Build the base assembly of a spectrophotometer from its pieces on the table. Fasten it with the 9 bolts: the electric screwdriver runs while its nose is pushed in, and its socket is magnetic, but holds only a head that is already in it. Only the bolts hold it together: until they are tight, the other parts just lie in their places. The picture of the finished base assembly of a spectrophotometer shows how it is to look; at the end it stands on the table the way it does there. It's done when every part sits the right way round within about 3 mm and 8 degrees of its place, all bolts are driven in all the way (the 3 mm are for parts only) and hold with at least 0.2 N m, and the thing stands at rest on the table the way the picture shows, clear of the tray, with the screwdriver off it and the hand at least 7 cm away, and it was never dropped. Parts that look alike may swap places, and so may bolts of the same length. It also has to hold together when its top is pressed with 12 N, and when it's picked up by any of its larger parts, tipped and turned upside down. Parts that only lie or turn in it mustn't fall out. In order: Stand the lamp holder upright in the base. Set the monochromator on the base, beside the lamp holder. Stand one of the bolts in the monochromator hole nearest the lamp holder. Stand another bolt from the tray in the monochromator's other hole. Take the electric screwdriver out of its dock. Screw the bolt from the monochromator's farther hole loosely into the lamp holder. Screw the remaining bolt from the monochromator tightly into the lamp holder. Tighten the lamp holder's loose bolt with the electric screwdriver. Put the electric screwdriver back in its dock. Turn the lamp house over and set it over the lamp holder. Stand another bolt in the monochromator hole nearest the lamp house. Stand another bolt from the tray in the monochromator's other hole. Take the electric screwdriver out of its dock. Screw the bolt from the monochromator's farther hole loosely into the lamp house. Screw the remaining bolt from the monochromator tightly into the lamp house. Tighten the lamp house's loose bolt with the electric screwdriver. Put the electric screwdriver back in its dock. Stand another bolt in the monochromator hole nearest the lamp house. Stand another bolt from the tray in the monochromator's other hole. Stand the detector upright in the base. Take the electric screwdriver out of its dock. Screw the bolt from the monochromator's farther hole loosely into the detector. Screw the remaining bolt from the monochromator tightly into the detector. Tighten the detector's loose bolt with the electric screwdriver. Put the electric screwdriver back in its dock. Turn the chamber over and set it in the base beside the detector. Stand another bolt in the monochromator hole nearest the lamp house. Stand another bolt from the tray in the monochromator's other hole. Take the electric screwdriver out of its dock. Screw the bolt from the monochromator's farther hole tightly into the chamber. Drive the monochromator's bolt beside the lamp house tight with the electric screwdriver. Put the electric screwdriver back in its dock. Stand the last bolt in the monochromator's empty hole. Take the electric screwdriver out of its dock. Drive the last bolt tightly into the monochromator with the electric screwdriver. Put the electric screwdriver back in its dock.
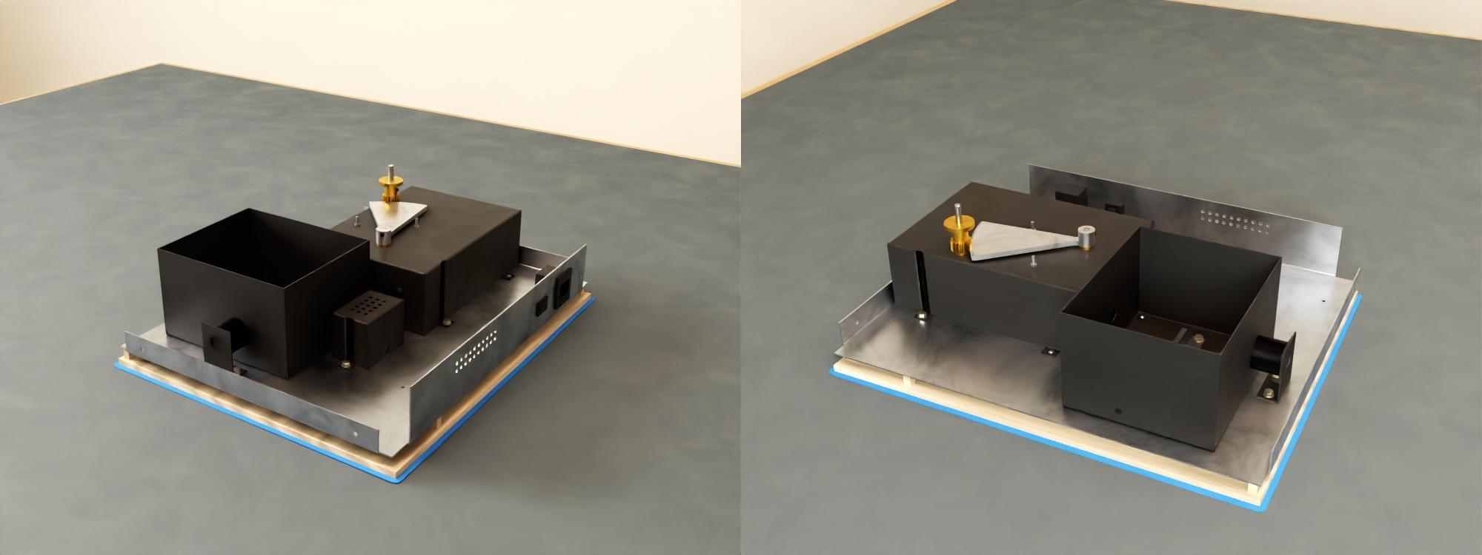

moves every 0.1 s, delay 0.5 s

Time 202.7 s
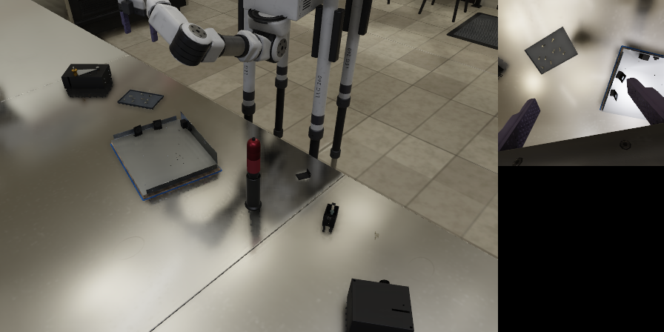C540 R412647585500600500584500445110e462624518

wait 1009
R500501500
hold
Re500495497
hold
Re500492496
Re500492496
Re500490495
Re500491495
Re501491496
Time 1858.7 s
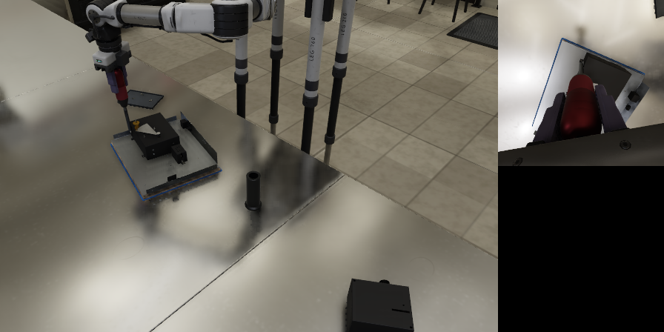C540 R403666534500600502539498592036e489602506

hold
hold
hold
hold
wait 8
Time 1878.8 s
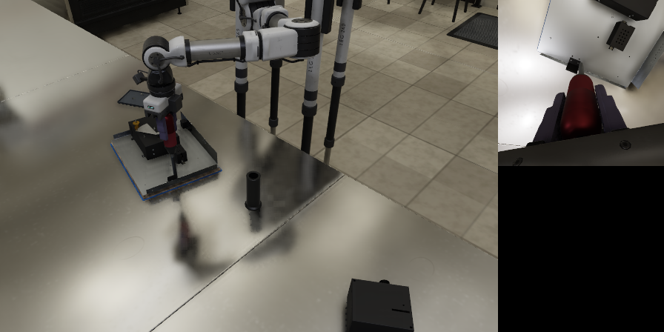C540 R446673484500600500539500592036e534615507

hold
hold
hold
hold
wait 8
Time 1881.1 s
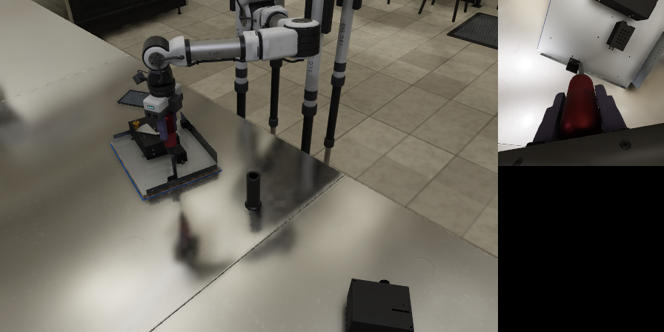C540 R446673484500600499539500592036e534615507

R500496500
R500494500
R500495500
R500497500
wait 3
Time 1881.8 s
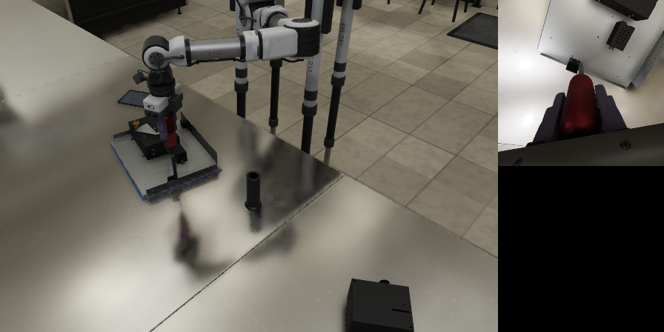C540 R446673484500600500539500592036e534615507

hold
hold
hold
hold
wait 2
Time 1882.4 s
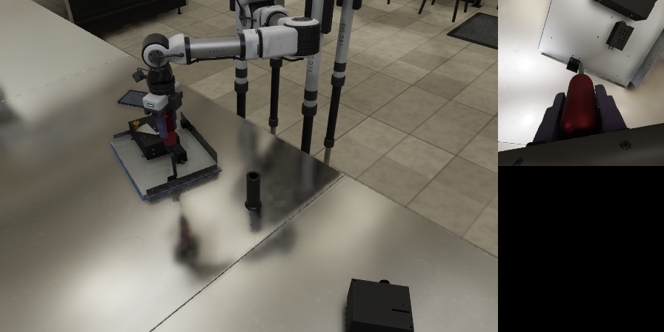C540 R446672484500600499539500592036e534615508

hold
hold
hold
hold
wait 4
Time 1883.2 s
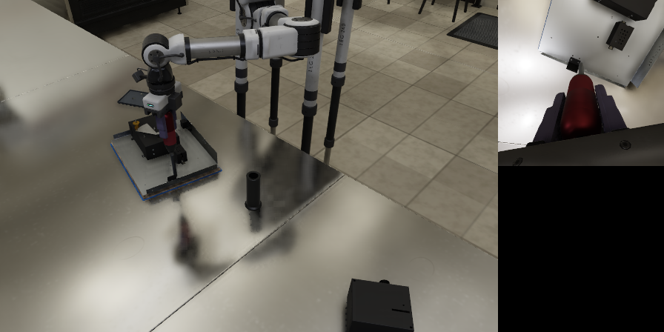C540 R446672484500600499539500592036e534615508

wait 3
R499499500
R498499499
R497499499499500500500
R498498499
R499498499
R499499499
hold
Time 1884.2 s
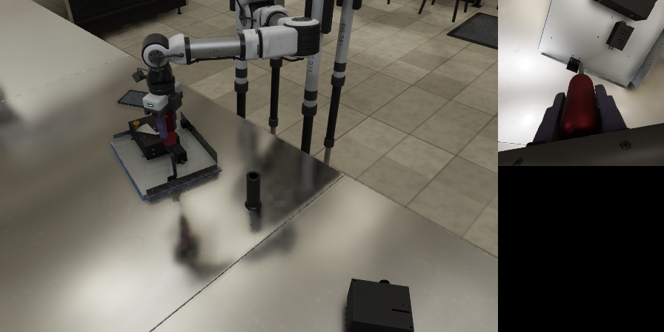C540 R446672484500600499539500592036e534615507

hold
hold
hold
hold
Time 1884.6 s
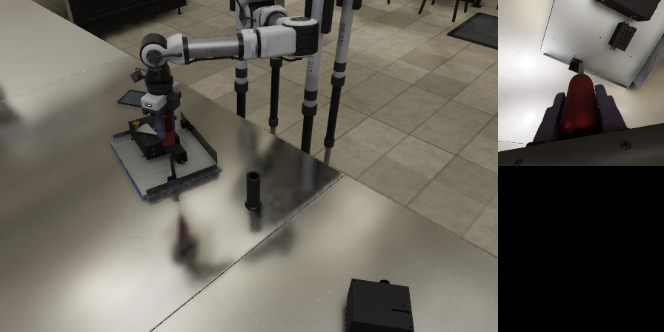C540 R445672483500600499539501592036e533614507

hold
hold
hold
hold
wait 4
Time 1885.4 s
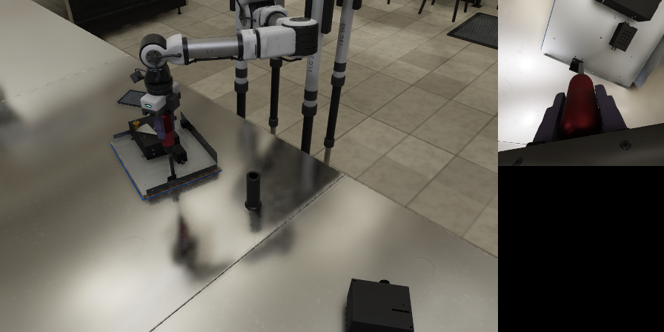C540 R445672483500600499539501592036e533615507

hold
R500498499
hold
hold
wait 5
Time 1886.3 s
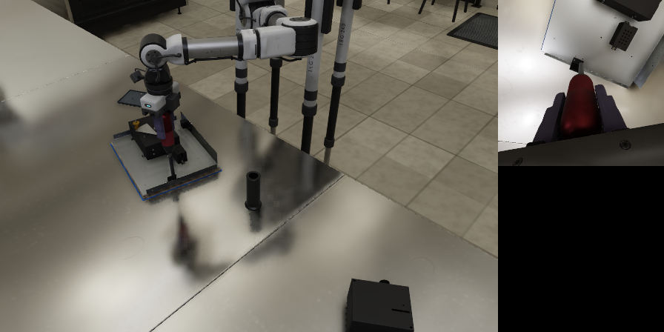C540 R445672483500600499539501592036e533614507

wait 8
R501500500
R501502500
R500504500
R500506500e500508500
R500506501
R500498500e500497500
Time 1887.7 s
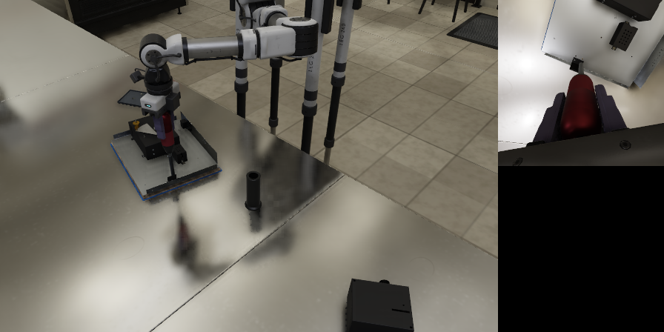C540 R445672483500600499539501592036e533614507

hold
hold
hold
hold
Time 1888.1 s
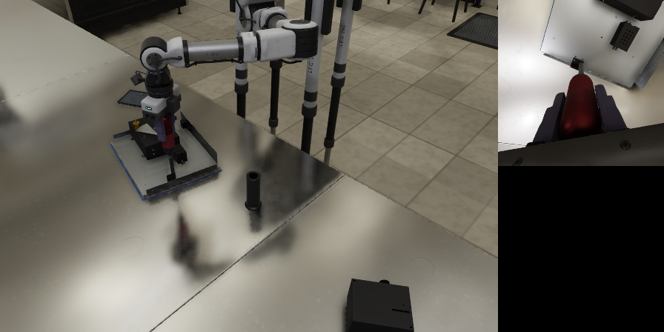C540 R445674483500600498539501592036e533616507

hold
hold
hold
hold
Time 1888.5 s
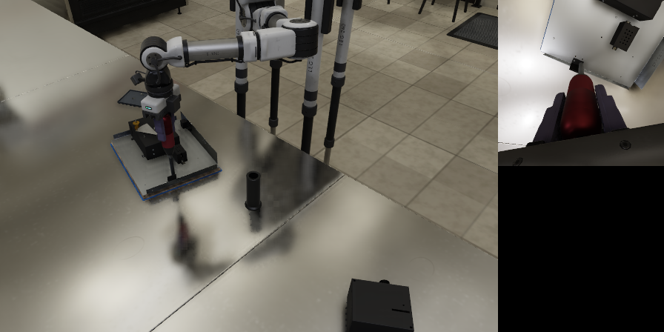C540 R445673483500600499539501592036e533616507

hold
hold
hold
hold
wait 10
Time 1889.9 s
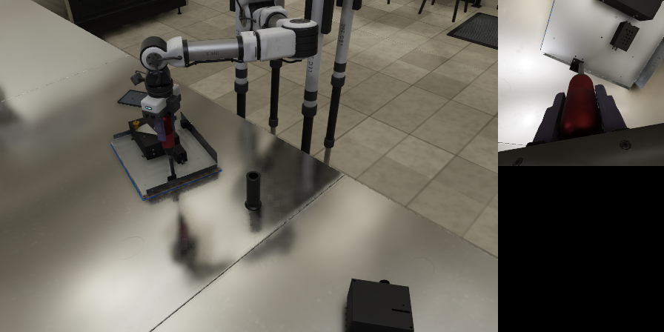C540 R445673483500600499539501592036e533616507

hold
hold
hold
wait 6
R500499500
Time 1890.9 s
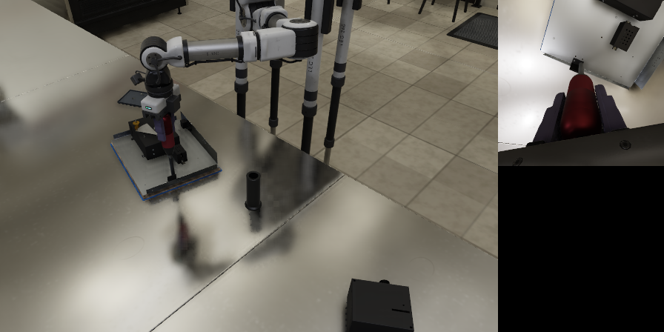C540 R445673483500600499539501592036e533615507

hold
hold
hold
hold
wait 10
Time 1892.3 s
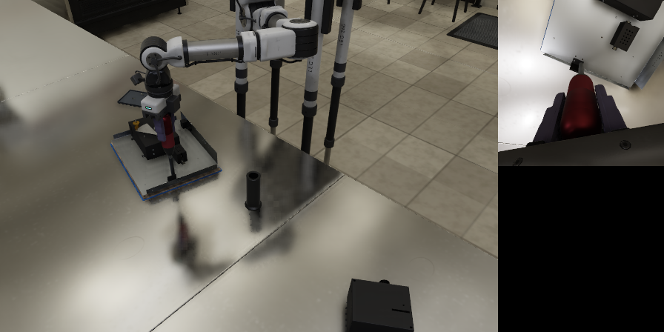C540 R445673483500600499539501592036e533616507

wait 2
R500500501
R500500502
R499499502
R498499503
R498499503
R498499503
R498500503
R498500503
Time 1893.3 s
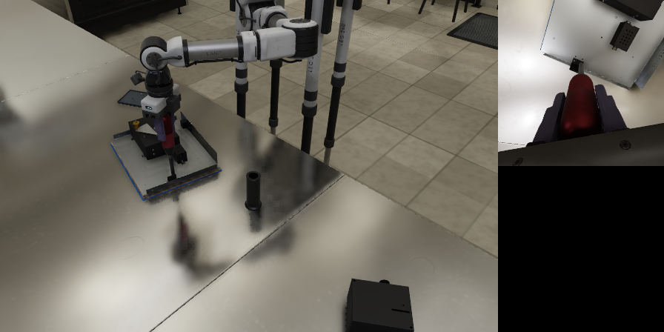C540 R445673483500600498539501592036e533615507

R498499502
hold
hold
hold
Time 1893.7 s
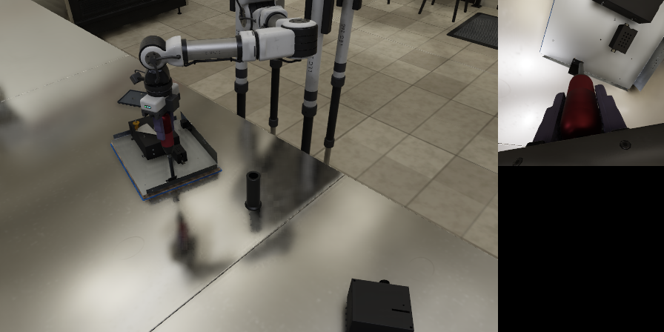C540 R444673484500600499539501592036e532615507

hold
hold
hold
hold
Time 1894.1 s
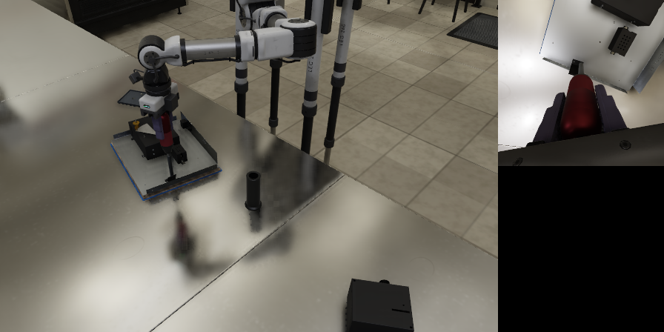C540 R444673485500600499539501592036e532615507

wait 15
R500499500501500501500
hold
R501499500
hold
hold
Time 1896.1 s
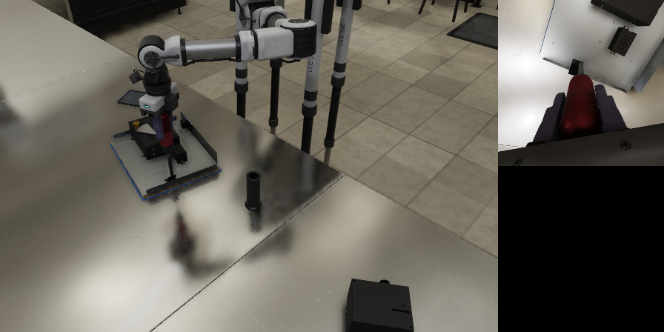C540 R444673485500600499539501592036e532615507

hold
hold
hold
hold
hold
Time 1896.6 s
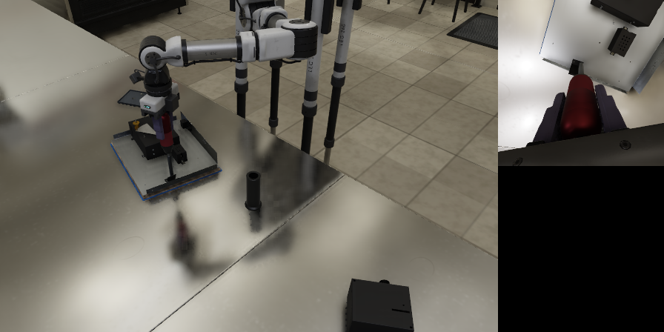C540 R444673485499600500539501592036e532616507

hold
hold
hold
hold
hold
hold
R500499499
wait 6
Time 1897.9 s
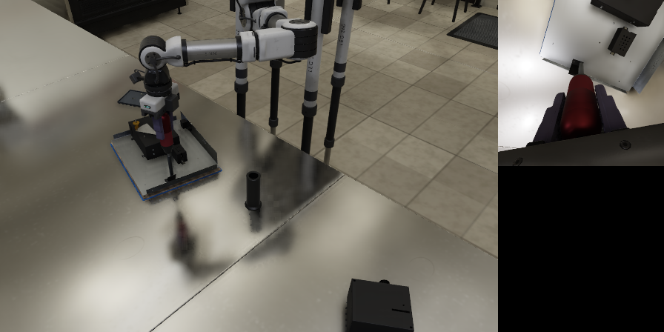C540 R444673485499600500539501592036e532616507

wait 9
R500499500
R500501500
R500503500
R500503500
R500499500
hold
hold
hold
hold
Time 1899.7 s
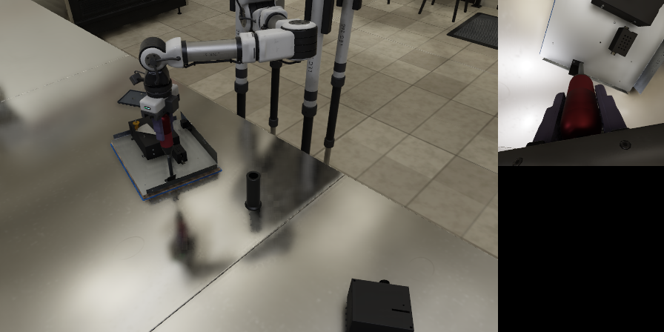C540 R444674485499600500539501592036e532616507

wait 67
R500501500
R500503500
R500505500
R500505500
hold
hold
hold
hold
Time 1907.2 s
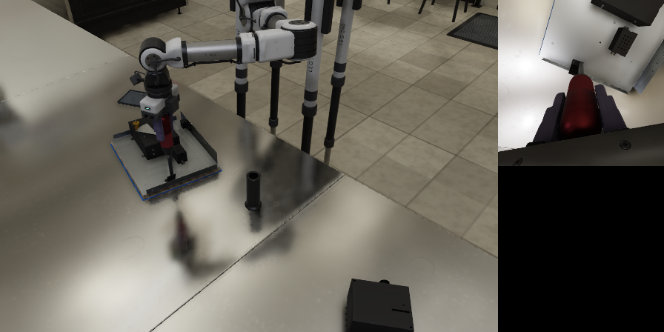C540 R444675485499600500539501592036e532616507

hold
hold
hold
hold
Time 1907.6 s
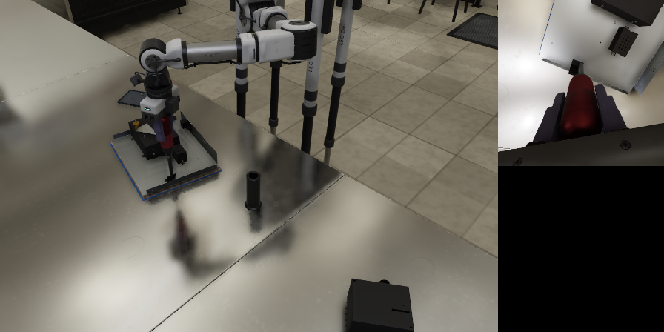C540 R444675485499600500539501592036e532617507

hold
hold
hold
hold
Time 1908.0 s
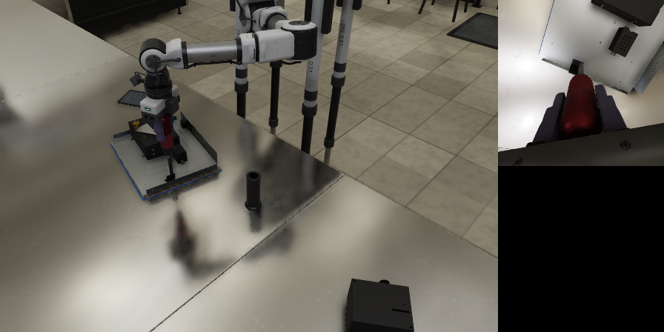C540 R444675485499600500539501592036e532617507

hold
hold
hold
hold
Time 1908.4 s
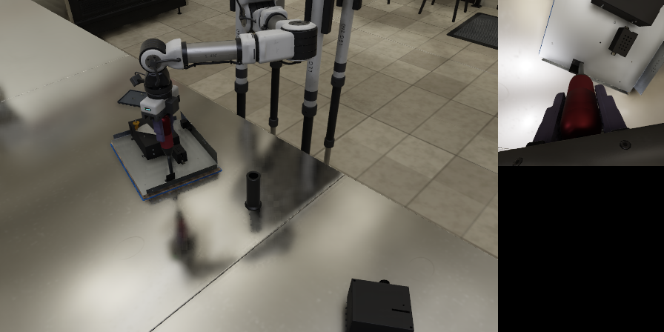C540 R444675485499600500539501592036e532617507

hold
hold
hold
hold
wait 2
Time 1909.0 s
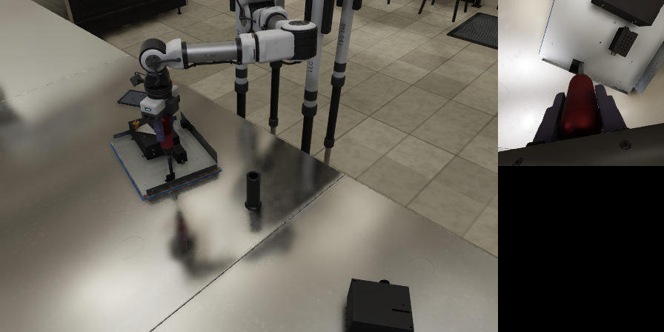C540 R444675485499600500539501592036e532617507

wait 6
R500501500
R500496500
R500488500e500487500
R500478500e500476500
R500472500e500472499
R500476500e500476499
R500482500
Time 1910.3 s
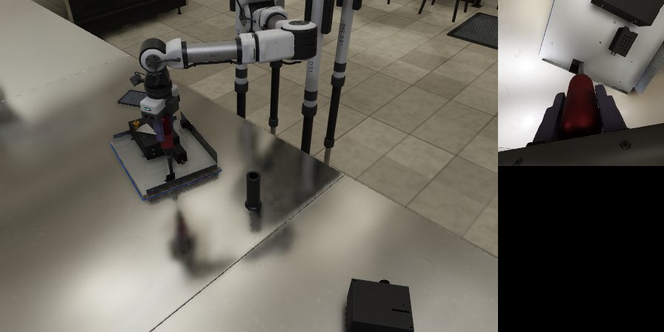C540 R444675485499600500539501592036e532617507

R500490500e500490499
hold
hold
hold
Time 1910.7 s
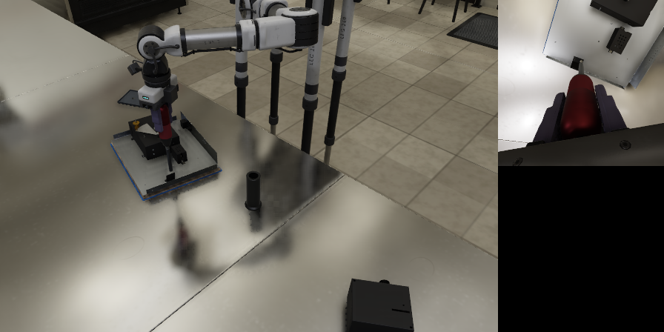C540 R444667485499600499539501592036e532608507

hold
hold
hold
hold
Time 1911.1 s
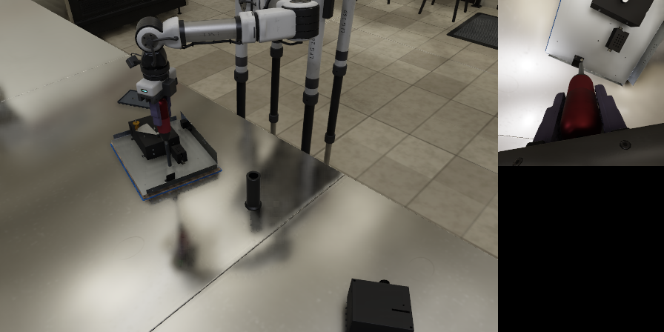C540 R444662485499600500539501592036e532603507

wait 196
R500497501
R500495501
R500493501
R499491501
R499490501
R499490501
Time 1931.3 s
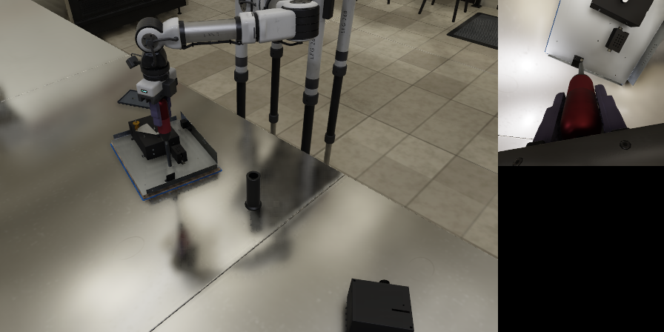C540 R444662485499600500539501592036e532604507

R500493501
hold
hold
hold
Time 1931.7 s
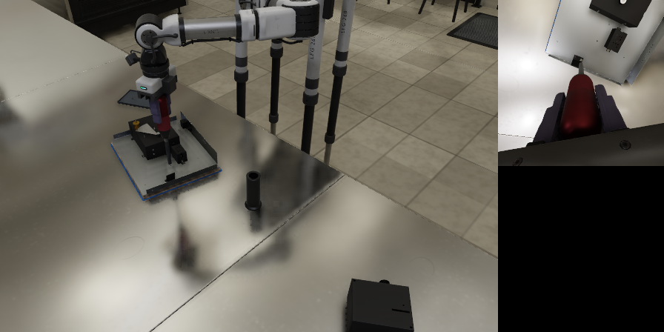C540 R444660485499600500539501592036e532602507

hold
hold
hold
hold
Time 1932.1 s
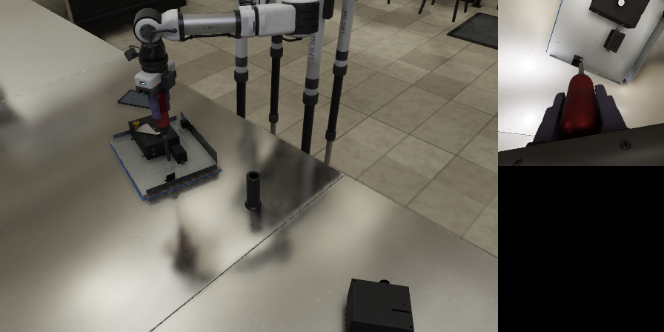C540 R443657485499600500539501592036e532601507

hold
B495500500
B482499500
B466498500
B457498501
B458498501
R500499499 B469498500
B485499500
hold
